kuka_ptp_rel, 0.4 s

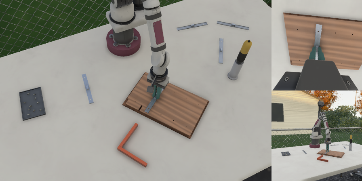R joints 1 38 114 -8 33 -134, 365 -3 33, 0 0 -100, 82 58 0, 7. Camera 942 -367 1071, -51 23 -83, 42 91 0

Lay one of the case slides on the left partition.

PTP_REL {A1 0.01, A2 0.02, A3 -0.01, A4 0.05, A5 0.01, A6 -0.06}
GRIP(18.8)
